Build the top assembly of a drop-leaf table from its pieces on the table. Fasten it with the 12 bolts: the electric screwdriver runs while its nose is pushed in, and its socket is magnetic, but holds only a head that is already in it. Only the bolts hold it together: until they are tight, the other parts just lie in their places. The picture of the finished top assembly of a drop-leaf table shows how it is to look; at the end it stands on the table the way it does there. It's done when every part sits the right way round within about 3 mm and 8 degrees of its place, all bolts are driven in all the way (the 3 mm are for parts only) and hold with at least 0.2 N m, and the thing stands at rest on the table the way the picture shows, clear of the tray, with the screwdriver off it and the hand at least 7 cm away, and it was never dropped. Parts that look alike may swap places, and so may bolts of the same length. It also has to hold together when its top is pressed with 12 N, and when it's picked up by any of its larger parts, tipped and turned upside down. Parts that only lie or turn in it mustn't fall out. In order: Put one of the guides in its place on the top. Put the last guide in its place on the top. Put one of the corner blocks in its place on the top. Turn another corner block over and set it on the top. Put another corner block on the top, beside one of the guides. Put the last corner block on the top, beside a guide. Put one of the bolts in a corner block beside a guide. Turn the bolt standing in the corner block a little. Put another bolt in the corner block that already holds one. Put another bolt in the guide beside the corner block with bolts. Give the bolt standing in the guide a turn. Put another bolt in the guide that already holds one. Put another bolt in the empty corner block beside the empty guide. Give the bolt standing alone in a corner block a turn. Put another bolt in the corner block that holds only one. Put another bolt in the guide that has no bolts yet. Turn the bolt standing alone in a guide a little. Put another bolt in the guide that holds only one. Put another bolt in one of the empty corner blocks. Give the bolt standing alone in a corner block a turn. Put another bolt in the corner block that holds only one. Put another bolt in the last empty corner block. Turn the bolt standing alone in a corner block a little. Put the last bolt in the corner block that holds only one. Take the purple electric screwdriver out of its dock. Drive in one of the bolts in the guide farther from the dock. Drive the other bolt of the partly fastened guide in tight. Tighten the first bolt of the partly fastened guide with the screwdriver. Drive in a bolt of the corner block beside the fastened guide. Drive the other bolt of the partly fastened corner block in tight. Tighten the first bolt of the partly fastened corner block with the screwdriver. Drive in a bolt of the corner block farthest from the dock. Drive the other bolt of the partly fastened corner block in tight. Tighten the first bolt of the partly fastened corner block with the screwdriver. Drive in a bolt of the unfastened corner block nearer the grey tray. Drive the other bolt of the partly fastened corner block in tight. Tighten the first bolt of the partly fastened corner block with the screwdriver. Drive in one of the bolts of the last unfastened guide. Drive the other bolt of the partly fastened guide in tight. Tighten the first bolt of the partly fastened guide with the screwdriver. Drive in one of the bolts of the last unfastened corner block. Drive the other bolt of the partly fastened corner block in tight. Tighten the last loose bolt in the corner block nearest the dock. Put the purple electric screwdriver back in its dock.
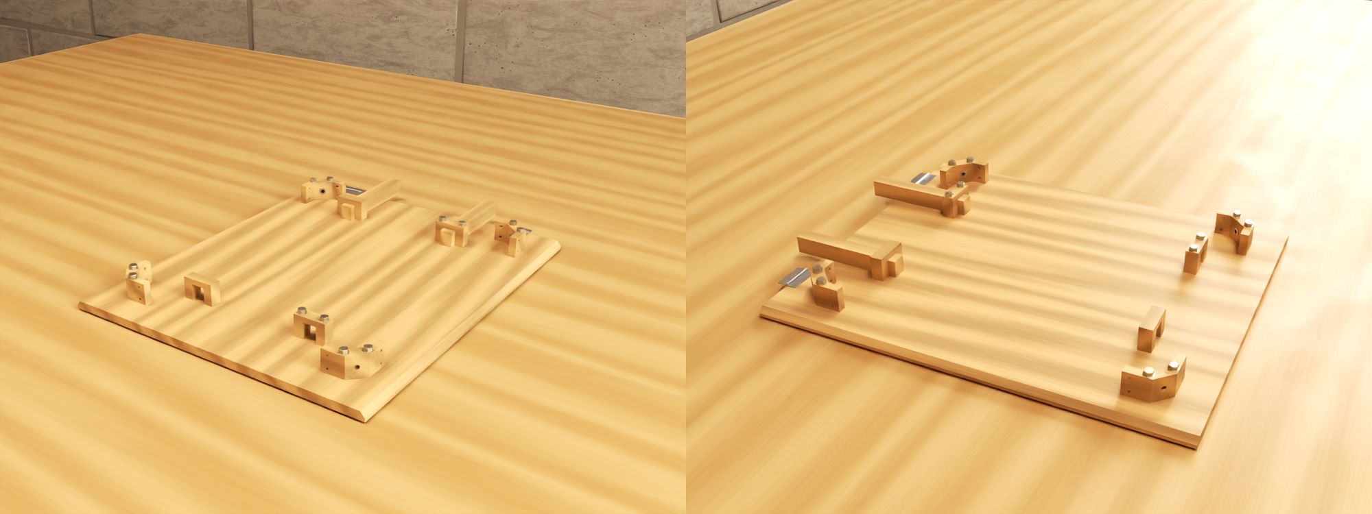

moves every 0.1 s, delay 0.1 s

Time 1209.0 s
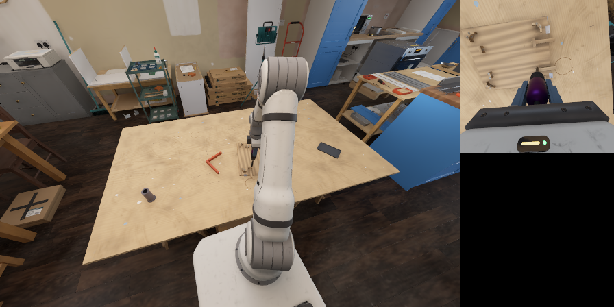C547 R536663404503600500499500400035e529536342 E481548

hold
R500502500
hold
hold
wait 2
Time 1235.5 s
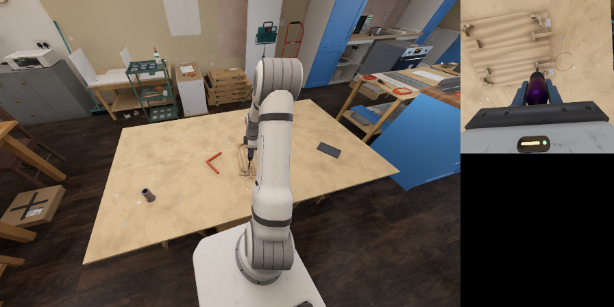C547 R531665404504600500499500400035e527536343 E481548

hold
hold
R500504500
hold
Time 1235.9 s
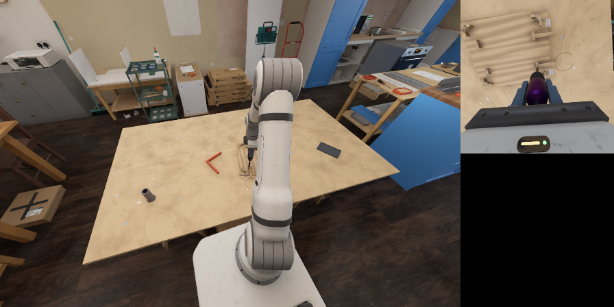C547 R531665404504600500499500400035e527536343 E481548

hold
hold
hold
hold
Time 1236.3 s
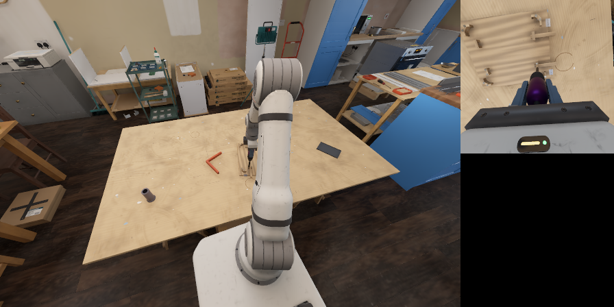C547 R531665404504600500499500400035e527537343 E481548

hold
R500504499
hold
hold
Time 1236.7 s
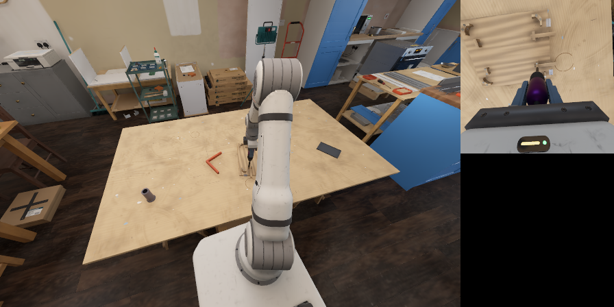C547 R531666404504600500500500400035e527537344 E481548

hold
hold
R500504500
hold
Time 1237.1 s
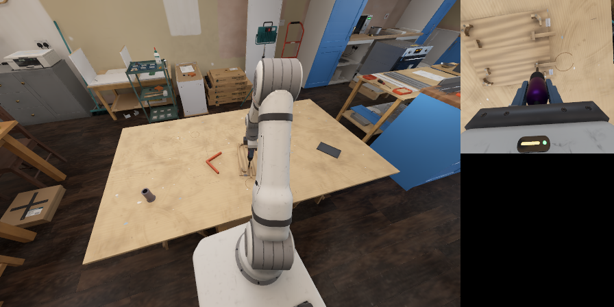C547 R531666404504600500499500400035e527537343 E481548

hold
hold
hold
hold
